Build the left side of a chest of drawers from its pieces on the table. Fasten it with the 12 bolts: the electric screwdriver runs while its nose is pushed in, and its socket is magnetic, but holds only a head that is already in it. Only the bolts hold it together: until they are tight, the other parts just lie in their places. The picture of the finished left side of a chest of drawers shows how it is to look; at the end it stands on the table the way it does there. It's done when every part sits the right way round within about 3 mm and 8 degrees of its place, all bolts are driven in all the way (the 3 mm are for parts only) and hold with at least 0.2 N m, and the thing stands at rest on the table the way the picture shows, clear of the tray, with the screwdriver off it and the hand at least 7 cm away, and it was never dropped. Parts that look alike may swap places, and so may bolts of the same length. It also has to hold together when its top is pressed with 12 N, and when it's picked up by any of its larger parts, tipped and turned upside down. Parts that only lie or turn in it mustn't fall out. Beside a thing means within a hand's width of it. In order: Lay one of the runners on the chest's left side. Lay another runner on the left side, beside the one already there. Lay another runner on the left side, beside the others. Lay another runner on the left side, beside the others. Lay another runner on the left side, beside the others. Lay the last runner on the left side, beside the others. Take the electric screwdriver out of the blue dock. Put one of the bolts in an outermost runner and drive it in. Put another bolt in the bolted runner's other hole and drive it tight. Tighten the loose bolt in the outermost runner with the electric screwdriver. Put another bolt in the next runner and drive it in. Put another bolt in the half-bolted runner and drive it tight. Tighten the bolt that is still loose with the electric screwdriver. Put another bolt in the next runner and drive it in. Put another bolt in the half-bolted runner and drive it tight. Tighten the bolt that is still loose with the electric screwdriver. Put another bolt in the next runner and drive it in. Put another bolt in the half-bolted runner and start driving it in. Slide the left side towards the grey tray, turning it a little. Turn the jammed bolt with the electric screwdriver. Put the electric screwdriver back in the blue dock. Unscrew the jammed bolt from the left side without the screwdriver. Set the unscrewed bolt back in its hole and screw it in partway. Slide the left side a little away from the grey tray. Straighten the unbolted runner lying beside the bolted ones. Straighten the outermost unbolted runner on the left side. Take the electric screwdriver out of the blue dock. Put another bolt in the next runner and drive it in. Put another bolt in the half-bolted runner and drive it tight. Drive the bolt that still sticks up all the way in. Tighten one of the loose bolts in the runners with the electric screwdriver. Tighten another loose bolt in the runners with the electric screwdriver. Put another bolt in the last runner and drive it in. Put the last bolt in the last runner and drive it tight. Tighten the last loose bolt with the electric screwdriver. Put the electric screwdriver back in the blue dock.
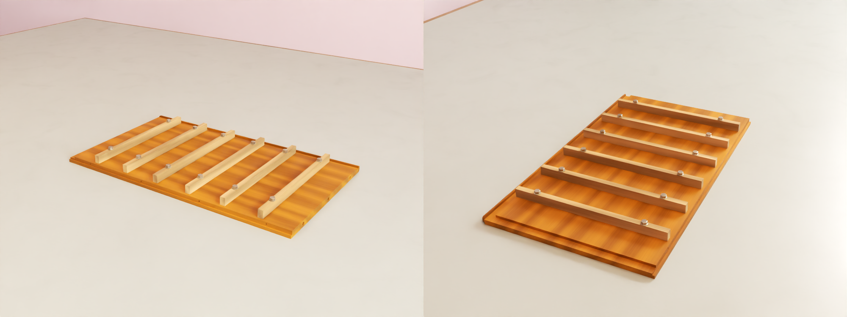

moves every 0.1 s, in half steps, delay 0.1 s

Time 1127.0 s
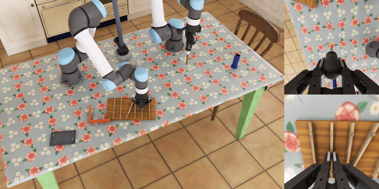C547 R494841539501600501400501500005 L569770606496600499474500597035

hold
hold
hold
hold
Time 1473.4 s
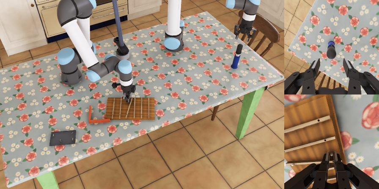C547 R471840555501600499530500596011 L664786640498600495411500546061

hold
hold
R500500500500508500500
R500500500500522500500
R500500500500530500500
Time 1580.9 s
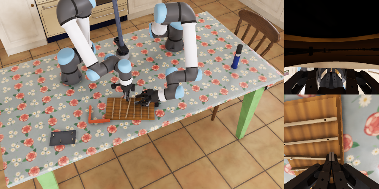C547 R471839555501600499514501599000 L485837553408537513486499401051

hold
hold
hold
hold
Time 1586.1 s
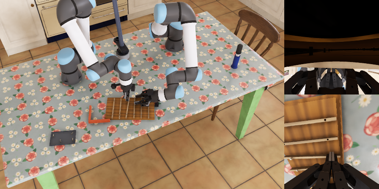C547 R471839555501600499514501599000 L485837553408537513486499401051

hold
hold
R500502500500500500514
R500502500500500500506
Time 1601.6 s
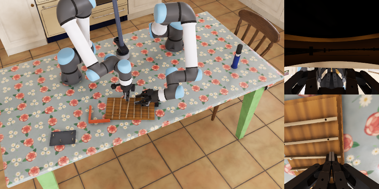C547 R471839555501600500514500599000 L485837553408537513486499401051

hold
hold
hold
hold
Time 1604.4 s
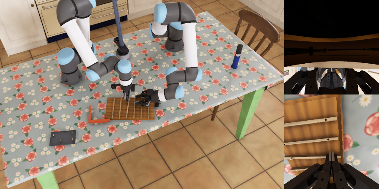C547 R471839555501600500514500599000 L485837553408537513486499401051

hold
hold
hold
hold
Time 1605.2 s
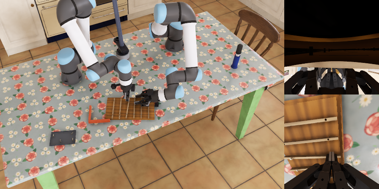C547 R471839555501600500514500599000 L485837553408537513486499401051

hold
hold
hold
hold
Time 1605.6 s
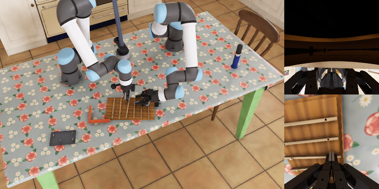C547 R471839555501600500514500599000 L485837553408537513486499401051

hold
hold
hold
hold
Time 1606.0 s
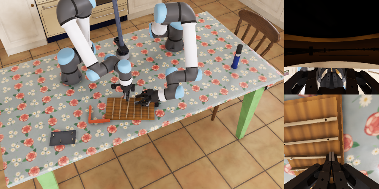C547 R471839555501600500514500599000 L485837553408537513486499401051

hold
hold
hold
hold
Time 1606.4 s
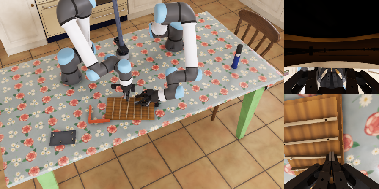C547 R471839555501600500514500599000 L485837553408537513486499401051

hold
hold
hold
hold
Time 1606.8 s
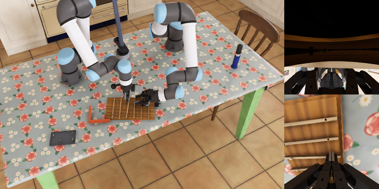C547 R471839555501600500514500599000 L485837553408537513486499401051

hold
R499508502499502502506
hold
R499508502500500500500
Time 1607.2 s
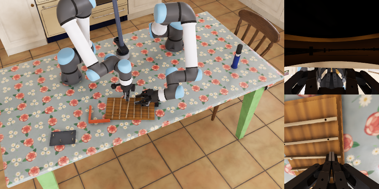C547 R471839555501600499515501599012 L485837553408537513486499401051

hold
hold
hold
hold
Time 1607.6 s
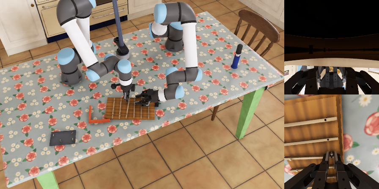C547 R471839555501600499514500599012 L485837553408537513486499401051

R500506500
R500504500
hold
hold
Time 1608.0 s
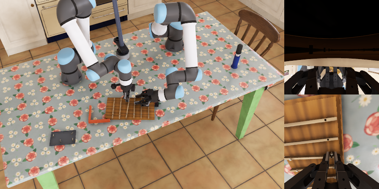C547 R471839555501600499514500599012 L485837553408537513486499401051

hold
hold
hold
hold
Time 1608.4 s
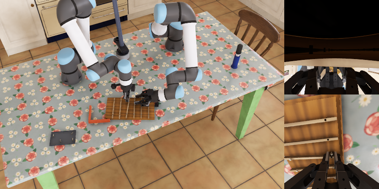C547 R471839555501600499514500599012 L485837553408537513486499401051

hold
hold
hold
hold
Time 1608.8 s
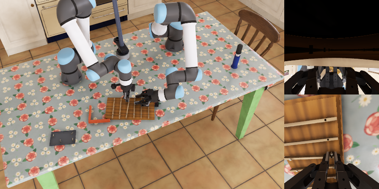C547 R471839555501600499514500599012 L485837553408537513486499401051

hold
hold
hold
hold
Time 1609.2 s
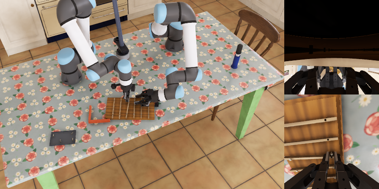C547 R471839555501600499514500599012 L485837553408537513486499401051

hold
hold
hold
hold
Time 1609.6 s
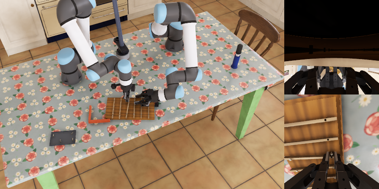C547 R471839555501600499514500599012 L485837553408537513486499401051

hold
hold
hold
hold
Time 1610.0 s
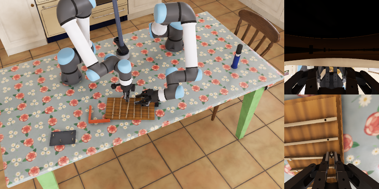C547 R471839555501600499514500599012 L485837553408537513486499401051

R500506500
R500508500
hold
hold
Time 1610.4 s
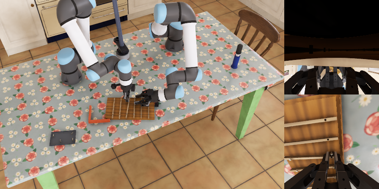C547 R471839555501600499514500599012 L485837553408537513486499401051

hold
hold
hold
hold
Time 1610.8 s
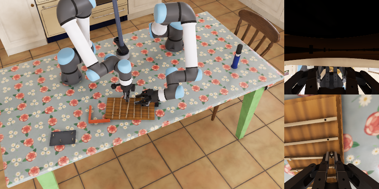C547 R471839555501600499514500599012 L485837553408537513486499401051

hold
hold
hold
hold
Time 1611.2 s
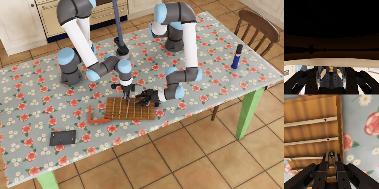C547 R471839555501600499515500599012 L485837553408537513486499401051

hold
hold
hold
hold
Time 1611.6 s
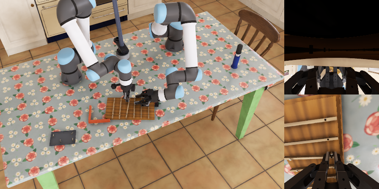C547 R471839555501600499515500599012 L485837553408537513486499401051

hold
hold
hold
R498508499499500502488
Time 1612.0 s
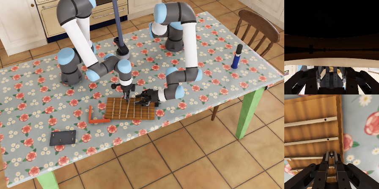C547 R471839555501600499515500599012 L485837553408537513486499401051

hold
R501500498500500500500
R500502500
hold
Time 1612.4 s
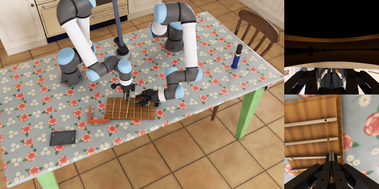C547 R471839555501600500514500599000 L485837553408537513486499401051

hold
hold
hold
hold
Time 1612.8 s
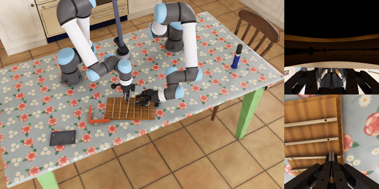C547 R471839555501600500514500599000 L485837553408537513486499401051

hold
hold
hold
hold
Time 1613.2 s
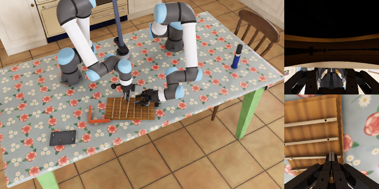C547 R471839555501600500514500599000 L485837553408537513486499401051

hold
hold
hold
hold
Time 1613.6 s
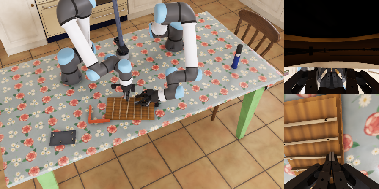C547 R471839555501600500514500599000 L485837553408537513486499401051

hold
hold
hold
hold
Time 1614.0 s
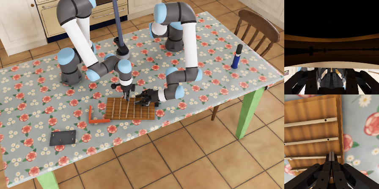C547 R471839555501600500514500599000 L485837553408537513486499401051

hold
hold
hold
hold
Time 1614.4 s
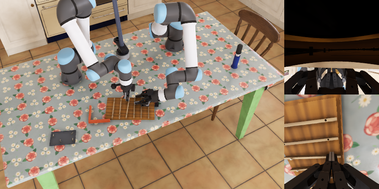C547 R471839555501600500514500599000 L485837553408537513486499401051

hold
hold
hold
hold
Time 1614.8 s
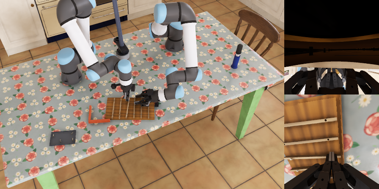C547 R471839555501600499514500599000 L485837553408537513486499401051

hold
hold
hold
hold
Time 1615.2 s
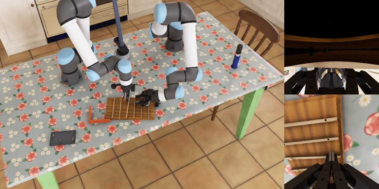C547 R471839555501600500514500599000 L485837553408537513486499401051

hold
hold
hold
hold
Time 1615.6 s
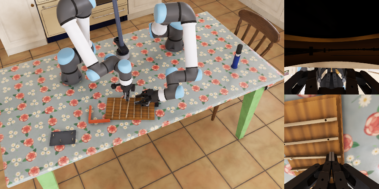C547 R471839555501600500514500599000 L485837553408537513486499401051

hold
hold
hold
hold
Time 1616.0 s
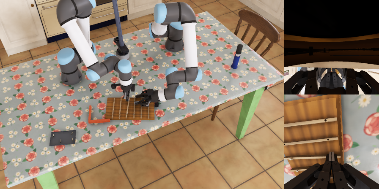C547 R471839555501600500514500599000 L485837553408537513486499401051

hold
hold
hold
hold
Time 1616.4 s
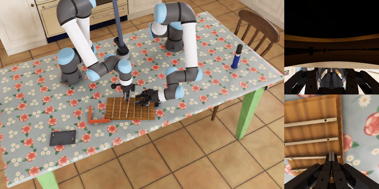C547 R471839555501600500514500599000 L485837553408537513486499401051

R500500500
R500496500
R500492500
R501488498
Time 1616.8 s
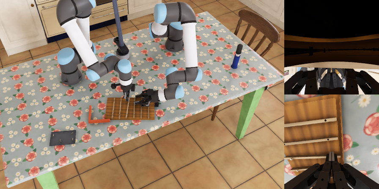C547 R471838555501600500514500599000 L485837553408537513486499401051

R501488498
R500504500
R499510502
hold
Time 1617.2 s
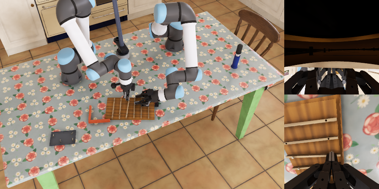C547 R470838555501600500514500599000 L485837553408537513486499401051

hold
hold
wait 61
R500500500500500500514
R498500499500500500513
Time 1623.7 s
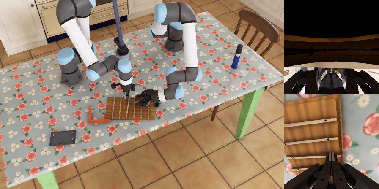C547 R471838555501600500514500599000 L485837553408537513486499401051

R496500500
R495498502
R495498502
R496500500
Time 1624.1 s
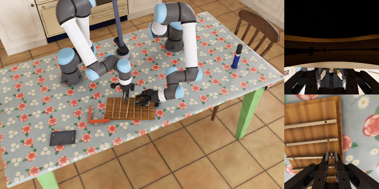C547 R470838555501600500514500599013 L485837553408537513486499401051

R497500501
hold
hold
hold
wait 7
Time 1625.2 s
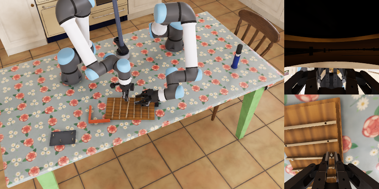C547 R469838556501600500514500599013 L485837553408537513486499401051

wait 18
R500502500
hold
R500504500
R498504499
R498506499
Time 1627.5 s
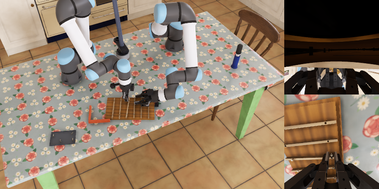C547 R469838555501600500514500599013 L485837553408537513486499401051

hold
R500504500
R500502500500500500495
hold
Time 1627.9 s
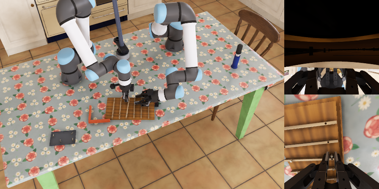C547 R469839555501600500514500599013 L485837553408537513486499401051

R500498500
hold
hold
hold
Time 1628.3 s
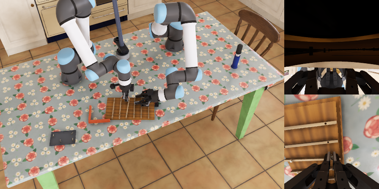C547 R469839555501600500514500599006 L485837553408537513486499401051

hold
hold
hold
hold
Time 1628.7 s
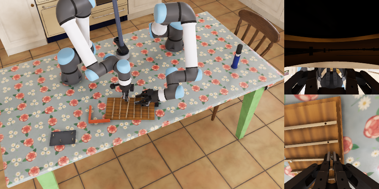C547 R469839555501600500514500599006 L485837553408537513486499401051

hold
hold
hold
hold
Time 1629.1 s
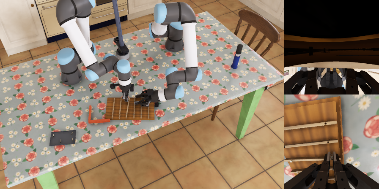C547 R469839555501600500514500599006 L485837553408537513486499401051

hold
hold
hold
hold
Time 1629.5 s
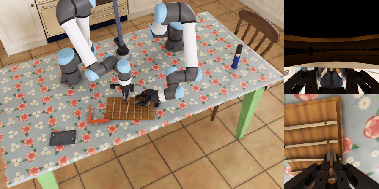C547 R469839555501600500514500599006 L485837553408537513486499401051

hold
hold
hold
hold
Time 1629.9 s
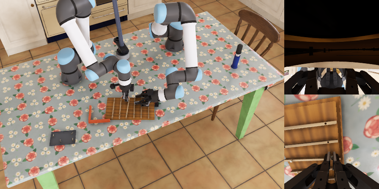C547 R469839555501600500514500599006 L485837553408537513486499401051

R500502500
hold
R500504500
hold
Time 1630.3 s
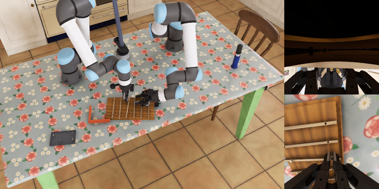C547 R469839555501600500514500599006 L485837553408537513486499401051

R500502500
hold
R500502500
hold
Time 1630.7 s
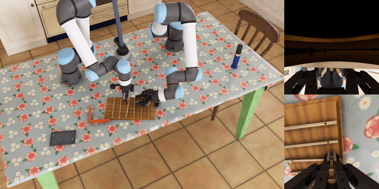C547 R469840555501600500514500599006 L485837553408537513486499401051

hold
hold
hold
hold
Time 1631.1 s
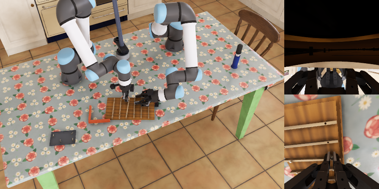C547 R469840555501600500514500599006 L485837553408537513486499401051

hold
hold
hold
hold
